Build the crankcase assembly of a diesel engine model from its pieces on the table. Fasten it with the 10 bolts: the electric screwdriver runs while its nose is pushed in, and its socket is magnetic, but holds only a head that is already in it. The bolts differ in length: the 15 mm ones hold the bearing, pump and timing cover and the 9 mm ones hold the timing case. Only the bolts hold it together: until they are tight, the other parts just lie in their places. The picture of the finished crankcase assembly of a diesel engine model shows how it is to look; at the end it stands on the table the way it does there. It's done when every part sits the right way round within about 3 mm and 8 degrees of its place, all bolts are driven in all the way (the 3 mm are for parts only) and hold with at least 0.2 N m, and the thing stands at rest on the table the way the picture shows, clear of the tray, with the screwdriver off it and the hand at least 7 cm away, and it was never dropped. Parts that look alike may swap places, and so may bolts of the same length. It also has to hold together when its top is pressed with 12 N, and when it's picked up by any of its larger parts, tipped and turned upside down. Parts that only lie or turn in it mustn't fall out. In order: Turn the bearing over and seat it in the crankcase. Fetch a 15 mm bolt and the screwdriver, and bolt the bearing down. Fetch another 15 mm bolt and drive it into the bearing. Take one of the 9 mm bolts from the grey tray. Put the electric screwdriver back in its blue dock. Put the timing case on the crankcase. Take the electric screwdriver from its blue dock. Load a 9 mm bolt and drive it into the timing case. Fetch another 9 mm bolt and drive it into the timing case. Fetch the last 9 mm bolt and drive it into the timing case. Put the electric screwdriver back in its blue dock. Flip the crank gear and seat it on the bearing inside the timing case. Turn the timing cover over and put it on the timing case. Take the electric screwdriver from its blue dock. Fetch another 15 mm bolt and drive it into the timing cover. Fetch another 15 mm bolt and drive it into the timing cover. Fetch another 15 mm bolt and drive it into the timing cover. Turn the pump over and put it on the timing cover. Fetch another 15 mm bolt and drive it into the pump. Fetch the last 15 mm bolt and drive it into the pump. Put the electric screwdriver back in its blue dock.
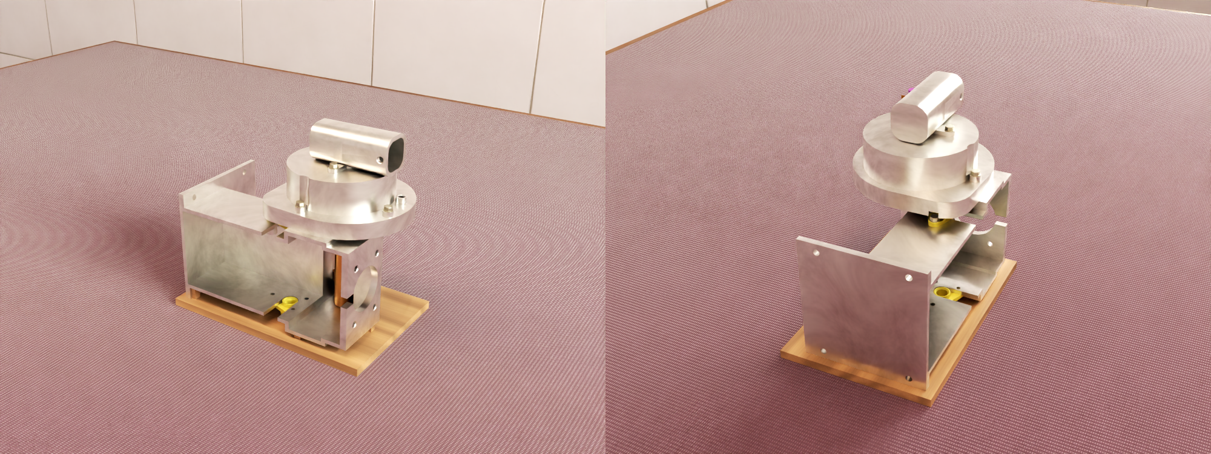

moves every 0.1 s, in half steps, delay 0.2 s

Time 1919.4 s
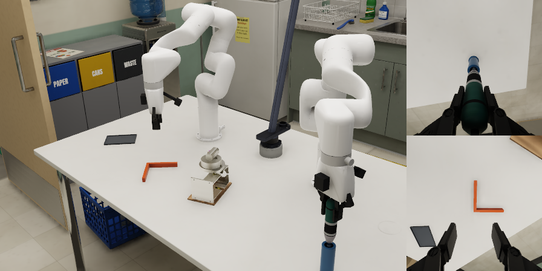C525 R443690692500600500498500400060e512601768 L578687516501600500552499415033e601603618

L500512500
L500512500
L500510500
L502504499
hold
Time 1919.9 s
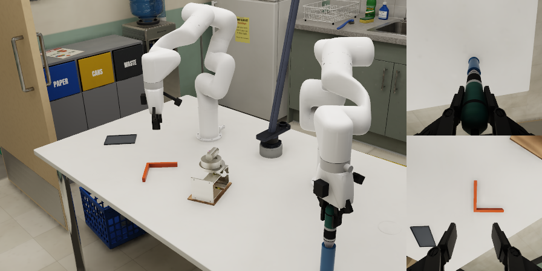C525 R443690692500600500498500400060e512601768 L578690516501600500552499415033e601603617

hold
L500498500
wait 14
L500498500500500500527
L500500500
hold
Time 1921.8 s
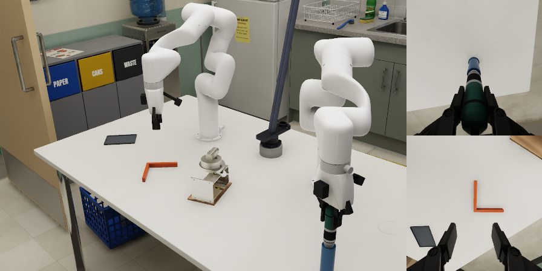C525 R443690692500600500498500400060e512601768 L578690516501600500552499415034e601603617

hold
hold
hold
hold
hold
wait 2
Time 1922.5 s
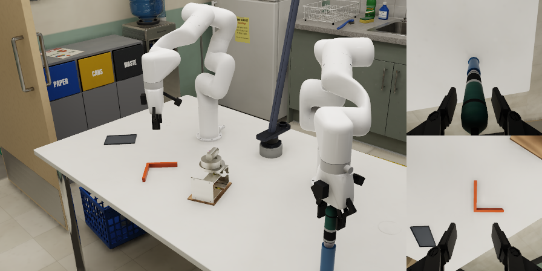C525 R443690692500600500498500400060e512601768 L578690516501600500552499415060e601603617

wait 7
L500498500
L500494500
L500482500
L500466500
L499452498
L499442498
L500436500
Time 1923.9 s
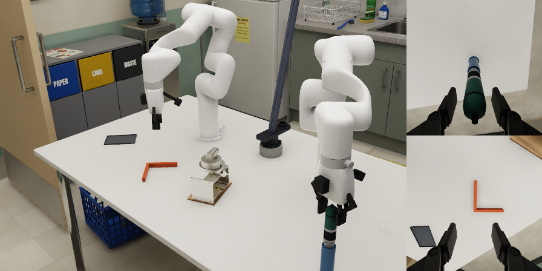C525 R443690692500600500498500400060e512601768 L578683516501600500552499415060e601602618

L500434500
L500442500
L498450501
L500466503
L498482501
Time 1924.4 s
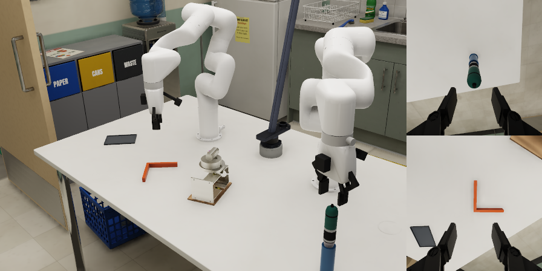C525 R443690692500600500498500400060e512601768 L578669516501600499552499415060e602602620

L500496500
hold
hold
hold
hold
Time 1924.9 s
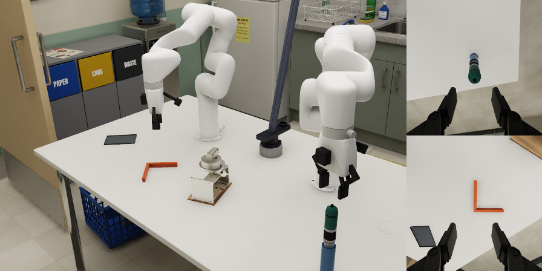C525 R443690692500600500498500400060e512601768 L578666516501600500552499415060e602602620

hold
hold
hold
hold
hold
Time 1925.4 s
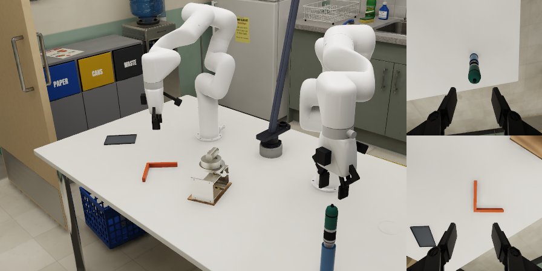C525 R443690692500600500498500400060e512601768 L578666516501600500552499415060e602602620

done
